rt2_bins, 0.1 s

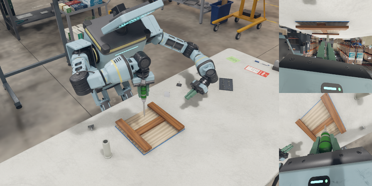R 466 -117 288, 0 0 -100, -39 -92 0, 31. L 498 202 121, -11 -90 -41, 97 -19 17, 8. Base. Camera 1340 -779 1122, -65 47 -60, 61 79 -4

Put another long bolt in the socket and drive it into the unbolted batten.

0 126 111 123 127 128 140 254 129 146 125 141 119 123 234 128 128 128
